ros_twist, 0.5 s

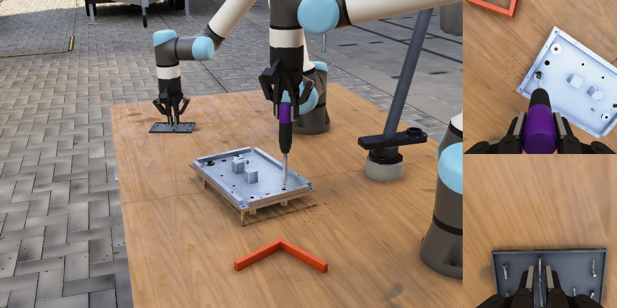R 502 -540 803, -3 1 -100, 93 -37 -3, 11. L 314 90 1006, 0 0 -100, 71 -71 0, 31. Camera 708 1235 1393, -21 -90 -38, -97 24 -4

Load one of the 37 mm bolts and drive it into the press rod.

right_twist: {linear: {x: 0.000, y: 0.000, z: -0.021}, angular: {x: 0.00, y: 0.00, z: 0.01}}
right_gripper: {position: 0.011}
left_twist: {linear: {x: 0.000, y: 0.000, z: -0.015}, angular: {x: 0.00, y: 0.00, z: 0.00}}
left_gripper: {position: 0.000}
